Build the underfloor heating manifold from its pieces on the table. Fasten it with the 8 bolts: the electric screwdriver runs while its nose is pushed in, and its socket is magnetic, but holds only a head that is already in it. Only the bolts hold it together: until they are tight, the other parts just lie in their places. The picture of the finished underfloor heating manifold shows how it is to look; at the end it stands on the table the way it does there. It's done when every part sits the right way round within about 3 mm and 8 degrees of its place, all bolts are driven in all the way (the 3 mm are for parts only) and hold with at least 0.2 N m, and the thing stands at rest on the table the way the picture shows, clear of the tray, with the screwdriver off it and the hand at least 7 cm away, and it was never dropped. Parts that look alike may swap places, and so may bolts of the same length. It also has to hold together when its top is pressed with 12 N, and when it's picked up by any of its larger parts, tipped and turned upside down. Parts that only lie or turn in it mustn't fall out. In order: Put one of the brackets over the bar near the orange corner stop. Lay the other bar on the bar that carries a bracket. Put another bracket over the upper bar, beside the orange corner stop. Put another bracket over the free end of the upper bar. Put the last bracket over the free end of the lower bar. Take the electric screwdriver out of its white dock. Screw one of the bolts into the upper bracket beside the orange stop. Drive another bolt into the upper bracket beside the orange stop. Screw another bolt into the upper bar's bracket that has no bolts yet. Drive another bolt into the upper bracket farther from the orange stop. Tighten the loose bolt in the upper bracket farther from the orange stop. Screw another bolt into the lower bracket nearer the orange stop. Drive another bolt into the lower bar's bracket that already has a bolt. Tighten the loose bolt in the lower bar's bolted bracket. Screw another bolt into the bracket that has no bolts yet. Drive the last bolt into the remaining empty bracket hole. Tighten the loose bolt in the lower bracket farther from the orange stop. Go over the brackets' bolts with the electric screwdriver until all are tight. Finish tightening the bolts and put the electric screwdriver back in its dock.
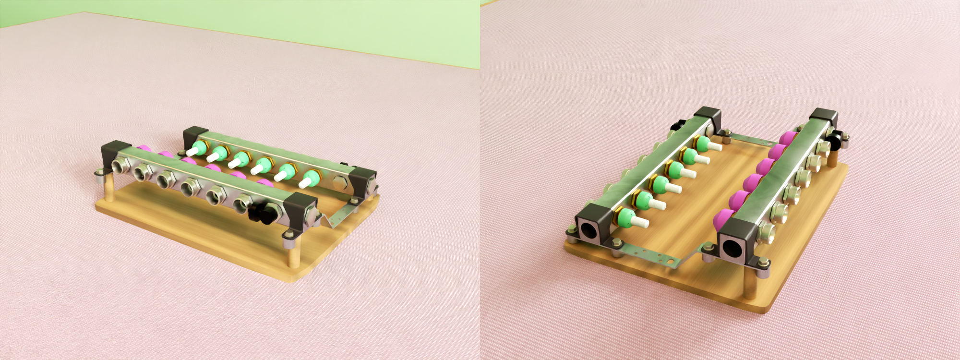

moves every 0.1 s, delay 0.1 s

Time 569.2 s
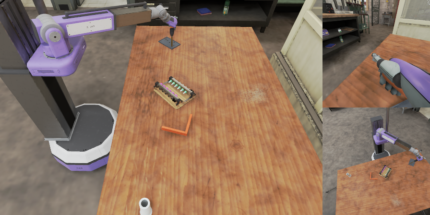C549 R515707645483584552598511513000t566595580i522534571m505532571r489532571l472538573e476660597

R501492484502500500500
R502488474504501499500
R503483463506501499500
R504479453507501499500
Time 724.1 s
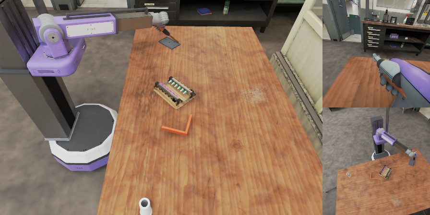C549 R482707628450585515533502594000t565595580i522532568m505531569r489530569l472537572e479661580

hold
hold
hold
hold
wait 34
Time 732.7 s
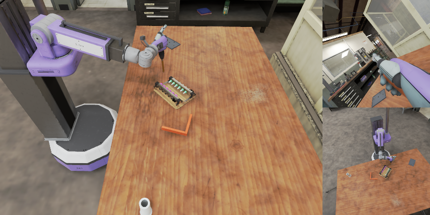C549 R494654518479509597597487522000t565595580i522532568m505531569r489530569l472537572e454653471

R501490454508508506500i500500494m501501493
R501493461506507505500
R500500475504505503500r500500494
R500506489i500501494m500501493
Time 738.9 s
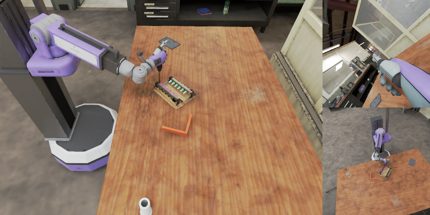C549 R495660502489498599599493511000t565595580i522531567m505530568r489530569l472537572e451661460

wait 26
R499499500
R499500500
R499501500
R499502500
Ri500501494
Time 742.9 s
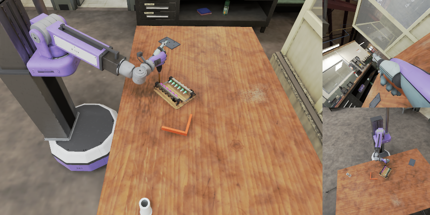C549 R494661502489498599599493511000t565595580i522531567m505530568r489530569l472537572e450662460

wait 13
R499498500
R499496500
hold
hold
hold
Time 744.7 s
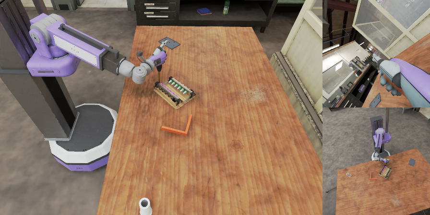C549 R494660502489498599599493511000t565595580i522531567m505530568r489530569l472537572e450662460

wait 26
R499500499
R499501499
R499501499
R499501500
hold
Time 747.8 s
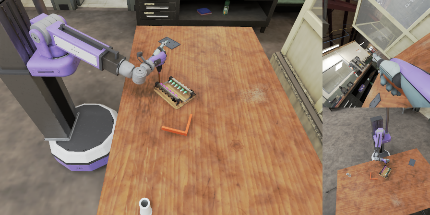C549 R494661502489498599599493511000t565595580i522531567m505530568r489530569l472537572e450662459

hold
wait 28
R500500500
hold
hold
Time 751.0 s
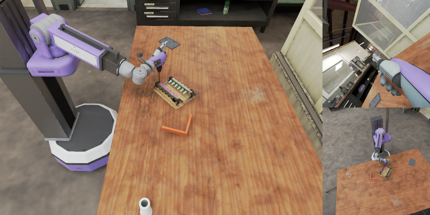C549 R495662502489498599599493511000t565595580i522531567m505530568r489530569l472537572e451663460

hold
hold
R499500499
hold
hold
R500499500
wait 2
R499499500
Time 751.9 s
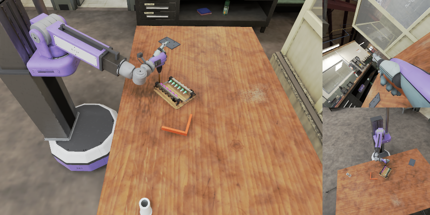C549 R495662502489498599599493511000t565595580i522531567m505530568r489530569l472537572e451663459

hold
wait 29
R499500500
R499501500501500500500
R499502500
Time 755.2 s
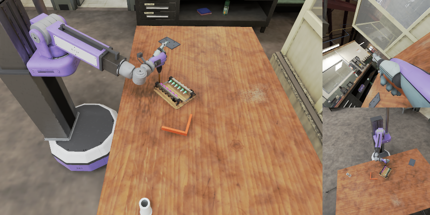C549 R494662502489498599599493511000t565595580i522531567m505530568r489530569l472537572e451663459

R500503499501500500500
Rr500500494
R500502500502500500500
hold
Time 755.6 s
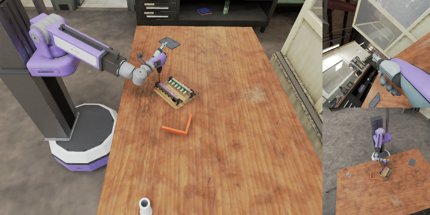C549 R494663502489498599599493511000t565595580i522531567m505530568r489530569l472537572e451664459

hold
hold
R500502501
hold
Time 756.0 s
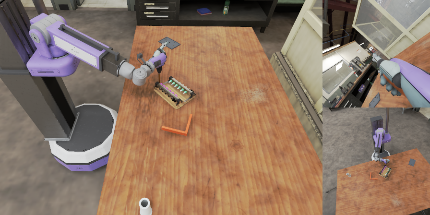C549 R494663502489498599599493511000t565595580i522531567m505530568r489530569l472537572e451664459

hold
hold
hold
R500502500
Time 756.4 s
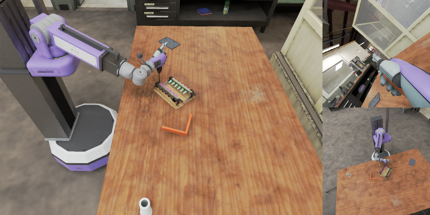C549 R494663502489498599599493511000t565595580i522531567m505530568r489530569l472537572e451664460

hold
R500502499
hold
hold
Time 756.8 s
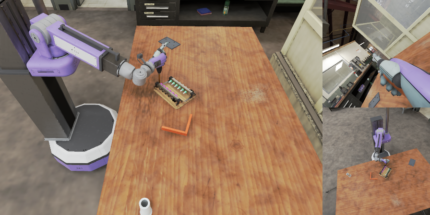C549 R494663502489498599599493511000t565595580i522531567m505530568r489530569l472537572e451664459

hold
hold
hold
R500502500
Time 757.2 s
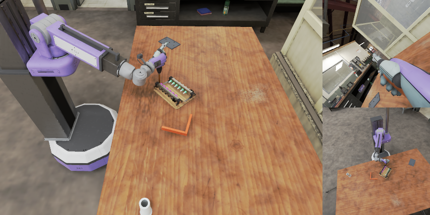C549 R495663502489498599599493511000t565595580i522531567m505530568r489530569l472537572e451664459

hold
R500502500
R500502500
hold
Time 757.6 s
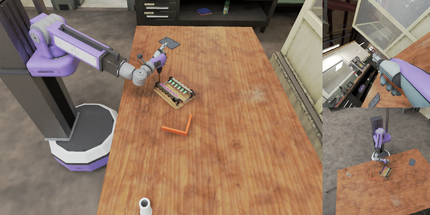C549 R494664502489498599599493511000t565595580i522531567m505530568r489530569l472537572e451665459

R500502500
hold
hold
hold
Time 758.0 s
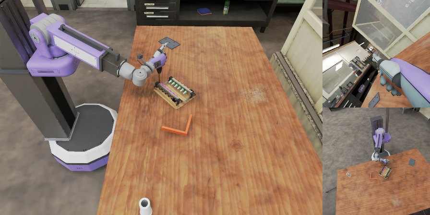C549 R494664502489498599599493511000t565595580i522531567m505530568r489529569l472537572e451665459

Ri500501493r499501493
Rm500502492
Rl500499497
hold
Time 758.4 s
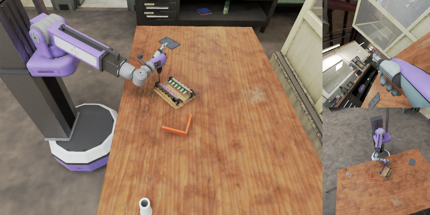C549 R494664502489498599599493511000t565595580i522531567m505530568r489529569l472537572e451665459

hold
hold
hold
hold
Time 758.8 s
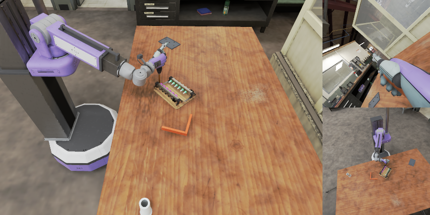C549 R494664502489498599599493511000t565595580i522531567m505530568r489529568l472537572e451665459

hold
hold
hold
hold
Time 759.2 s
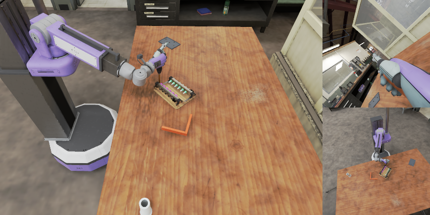C549 R494664502489498599599493511000t565595580i522531567m505530568r489529568l472537572e451665459

hold
hold
hold
hold
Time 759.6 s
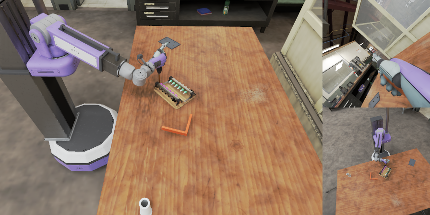C549 R494664502489498599599493511000t565595580i522531567m505530568r489529568l472537572e451665459

hold
hold
hold
hold
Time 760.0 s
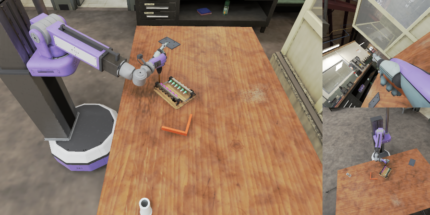C549 R494664502489498599599493511000t565595580i522531567m505530568r489529568l472537572e451665459

hold
hold
hold
R500501500501499500500
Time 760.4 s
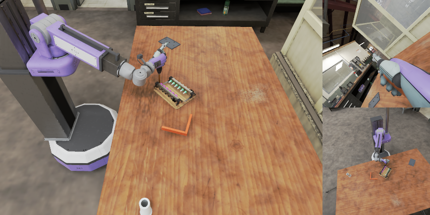C549 R494664502489498599599493511000t565595580i522531567m505530568r489529568l472537572e451665459

R500499500500498500500
R499497500500498500500
R499497499500498500500
R499497499
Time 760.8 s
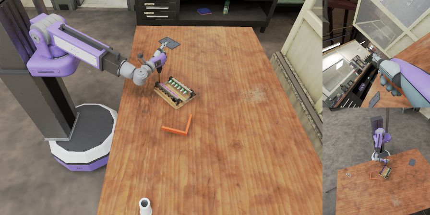C549 R494663502487499599599493513000t565595580i522531567m505530568r489529569l472537572e452664459

R500496499
R499495500500499500500
hold
R499497500
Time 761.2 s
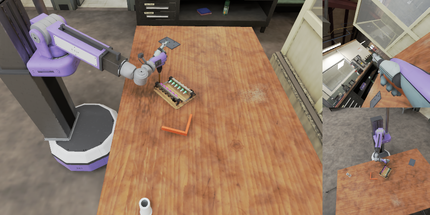C549 R494662502485498599599494515000t565595580i522531567m505530568r489529569l472537572e452663459

hold
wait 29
R499498500
R499494499
R498487499
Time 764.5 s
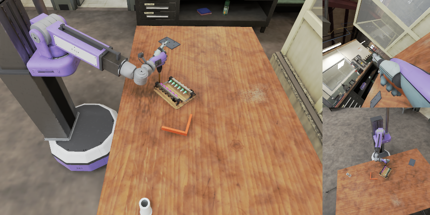C549 R494661502485498599599494515000t565595580i522531567m505530568r489529569l472537572e452662459

R497478498
R493476494
R484485487499498500500
R479498483
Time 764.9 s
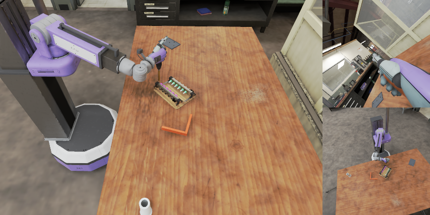C549 R492654500485498599599494515000t565595580i522531567m505530568r489529569l472537572e450656456

R483511485500498500500
R489517491
R496515497
R498510500
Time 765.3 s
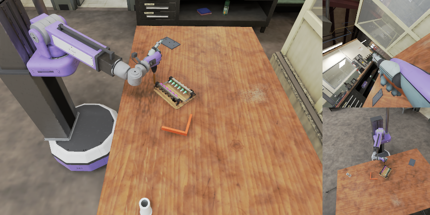C549 R486658495483498599598494517000t565595580i522531567m505530568r489529569l472537572e446661453

hold
hold
hold
hold
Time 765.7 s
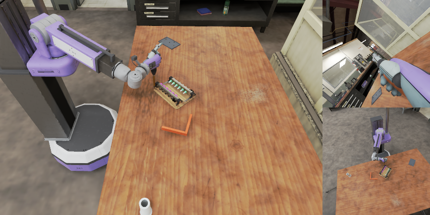C549 R486660495483498598598494517000t565595580i522531567m505530568r489529569l472537572e446662453

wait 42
R500500500
R500501501
R501502501
R500502501
R499502501
